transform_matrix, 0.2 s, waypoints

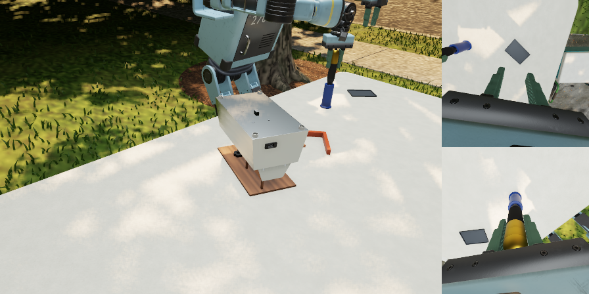R 442 41 185, -1 0 -100, -59 -81 1, 31. L 437 288 318, -2 0 -100, 19 98 -1, 40. Base. Camera 1176 -1256 620, -63 59 -51, 67 74 1
right matrix: 0.809 -0.588 -0.010 0.442 -0.588 -0.809 0.000 0.041 -0.008 0.006 -1.000 0.185; gripper: 0.031
left matrix: -0.981 0.193 -0.018 0.437 0.193 0.981 -0.003 0.288 0.018 -0.006 -1.000 0.318; gripper: 0.040
base: 0.000 0.000 0.000

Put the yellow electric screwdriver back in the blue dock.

right matrix: 0.809 -0.588 -0.011 0.440 -0.588 -0.809 0.000 0.041 -0.009 0.007 -1.000 0.182; gripper: 0.000
left matrix: -0.981 0.193 -0.018 0.437 0.193 0.981 -0.003 0.287 0.017 -0.006 -1.000 0.318
